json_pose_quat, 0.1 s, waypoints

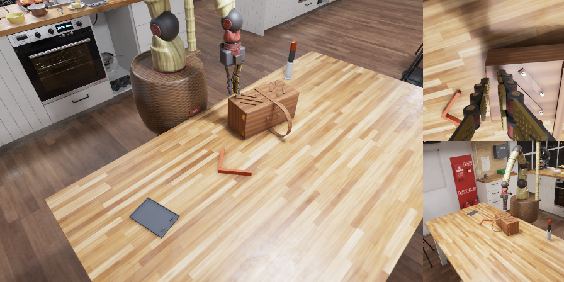R 396 67 961, 9 -3 -100, 24 97 0, 13. Base. Camera 1090 -684 1587, -55 49 -67, 68 73 -2
{"arm": {"position": [0.396, 0.067, 0.961], "rotation": [0.045, 0.120, 0.992, -0.008], "gripper": 0.013}, "base": [0.000, 0.000, 0.000]}

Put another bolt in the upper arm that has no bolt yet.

{"arm": {"position": [0.420, 0.006, 0.953], "rotation": [0.035, 0.002, 0.999, -0.014], "gripper": 0.017}, "base": [0.000, -0.001, 0.000]}
